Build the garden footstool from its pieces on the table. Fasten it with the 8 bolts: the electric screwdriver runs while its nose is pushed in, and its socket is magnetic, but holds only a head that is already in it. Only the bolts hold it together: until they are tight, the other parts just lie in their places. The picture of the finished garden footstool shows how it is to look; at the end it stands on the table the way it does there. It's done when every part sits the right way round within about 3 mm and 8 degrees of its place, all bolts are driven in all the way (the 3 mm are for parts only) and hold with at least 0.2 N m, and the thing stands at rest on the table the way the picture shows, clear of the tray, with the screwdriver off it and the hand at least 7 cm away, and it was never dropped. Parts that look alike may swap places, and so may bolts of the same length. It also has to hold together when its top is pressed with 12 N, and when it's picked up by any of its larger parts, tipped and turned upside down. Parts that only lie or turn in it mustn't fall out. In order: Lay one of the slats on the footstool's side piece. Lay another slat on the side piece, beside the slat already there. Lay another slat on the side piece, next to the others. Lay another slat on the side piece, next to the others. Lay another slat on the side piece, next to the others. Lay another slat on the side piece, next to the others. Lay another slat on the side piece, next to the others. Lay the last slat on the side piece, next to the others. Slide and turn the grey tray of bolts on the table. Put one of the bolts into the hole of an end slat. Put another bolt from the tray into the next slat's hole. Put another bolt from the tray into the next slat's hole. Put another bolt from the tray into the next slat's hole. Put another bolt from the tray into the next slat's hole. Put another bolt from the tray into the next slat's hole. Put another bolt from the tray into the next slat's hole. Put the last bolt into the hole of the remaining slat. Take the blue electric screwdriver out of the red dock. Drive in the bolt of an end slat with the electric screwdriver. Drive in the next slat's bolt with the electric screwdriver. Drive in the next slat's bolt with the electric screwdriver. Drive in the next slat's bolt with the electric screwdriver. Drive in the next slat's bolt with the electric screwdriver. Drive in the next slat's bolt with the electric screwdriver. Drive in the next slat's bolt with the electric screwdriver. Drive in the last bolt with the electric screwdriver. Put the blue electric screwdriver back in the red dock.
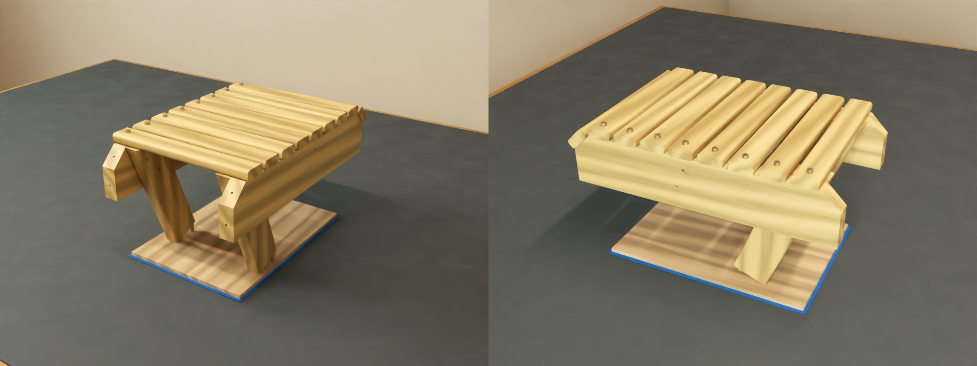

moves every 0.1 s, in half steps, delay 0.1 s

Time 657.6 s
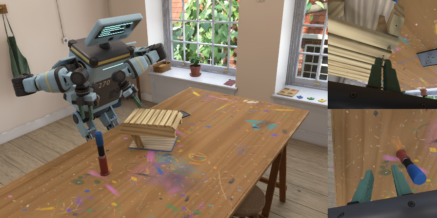C523 R400647574500600500597500475035e325604588 L458665649552585493514500599006e487598700

L498506500
hold
L500502500
L500504500
L502506500
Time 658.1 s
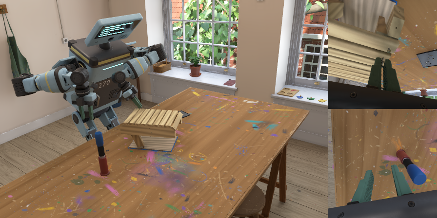C523 R400647574500600500597500475035e325604588 L458667649552585493514500599006e487599700

hold
L500502500
L498502500
hold
hold
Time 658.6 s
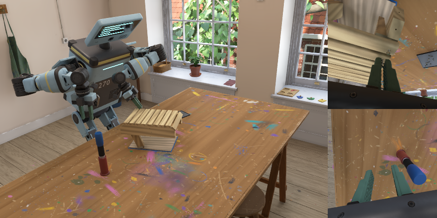C523 R400647574500600500597500475035e325604588 L458667649552585493514500599006e487599700

hold
hold
hold
hold
hold
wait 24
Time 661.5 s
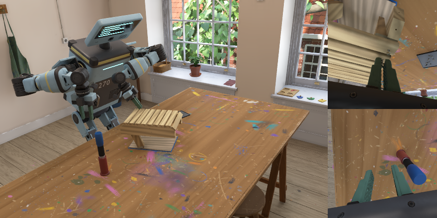C523 R400647574500600500597500475035e325604588 L458667649552585493514500599006e487599700

hold
hold
hold
hold
hold
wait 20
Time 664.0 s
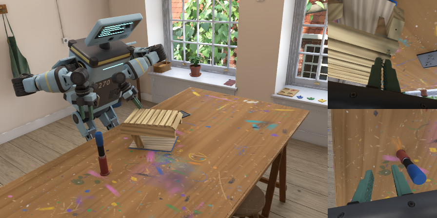C523 R400647574500600500597500475035e325604588 L458667649552585493514500599006e487599700

hold
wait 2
L500500500500500500515
L500500500500500500507
hold
hold
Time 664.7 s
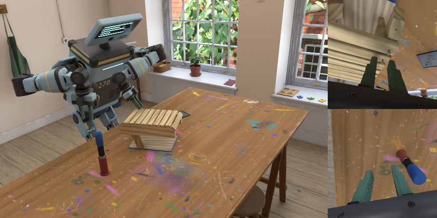C523 R400647574500600500597500475035e325604588 L458667649552585493514500599013e487599700

hold
hold
L500498500
L498492502
L494484501
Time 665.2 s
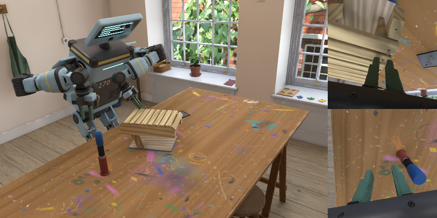C523 R400647574500600500597500475035e325604588 L458667649552585493514500599013e487599700

L492476498497498504500
L491472494496496509500
L489470492493492513500
L490470488490488518500
L493472484487486524500
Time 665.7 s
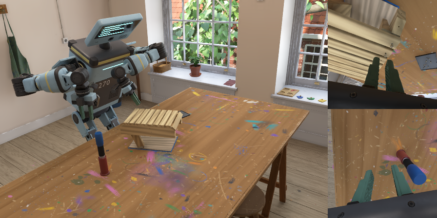C523 R400647574500600500597500475035e325604588 L455658647542590490507508599013e488596702

L497476485485484525500
L500480490485482525500
L505484495486482528500
L508488500487482526500
L511492504485482525504
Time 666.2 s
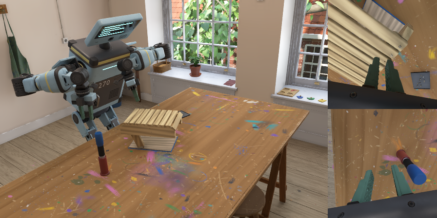C523 R400647574500600500597500475035e325604588 L456654645523596483488520597013e497599710

L514496509485480525500
L520500514487480524500
L523504519487480524500
L526506524485478524500
L529508528485478524500
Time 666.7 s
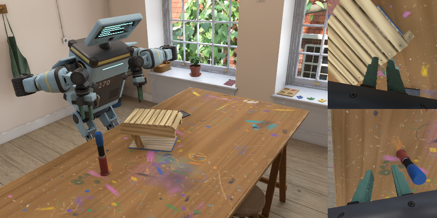C523 R400647574500600500597500475035e325604588 L461654649504596472464527589017e508606724

L532514533487478524503
L536518536487478524500
L539520540487478522496
L540524543487476522500
L542528547486476520500e517534599
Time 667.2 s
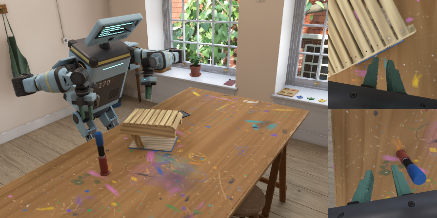C523 R400647574500600500597500475035e325604588 L472660661490590458437527573016e517617747

L544532554486474520500
L546534556488474520500
L549538559488474520500
L551542563488474520505
L552544566486474518500
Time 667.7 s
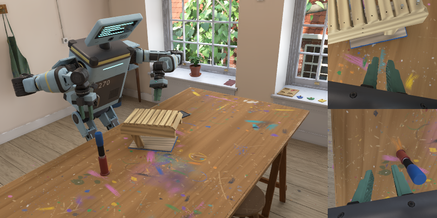C523 R400647574500600500597500475035e325604588 L484669676486583445418522553016e516627779

L552546568486474518503
L547550569488474518500e461500604
L545554568489474516500
L543554568487474514500
L541554569487472514500
